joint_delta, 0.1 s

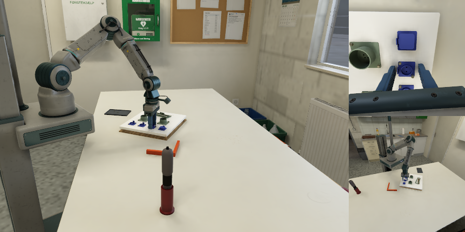R joints -20 55 -46 117 67 40 -17, 482 -126 47, 0 0 -100, -82 -57 0, 47. Torso joints 546. Base. Camera -253 -1186 569, 60 72 -34, 77 -64 2

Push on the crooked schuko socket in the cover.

R494491492503490505507500
